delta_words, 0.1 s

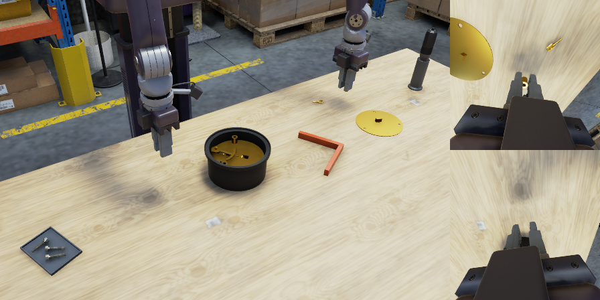R -144 622 801, 0 100 1, -57 -1 82, 19. L 383 688 1213, 1 100 0, -63 0 78, 13. Base. Camera 1517, 0 62 79, 100 0 0

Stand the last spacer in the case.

R left 45 up 2 near 10 cw 6 tipleft 1 L left 37 up 7 near 40 cw 8 close 13 B500500500
